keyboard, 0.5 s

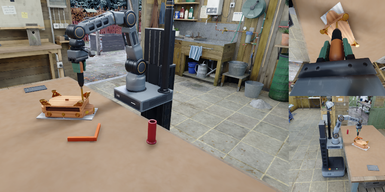R -334 270 989, 0 100 1, -36 1 -93, 34. Base. Camera 549, 1 39 92, 100 -3 0

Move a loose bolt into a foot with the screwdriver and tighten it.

> q35 x14
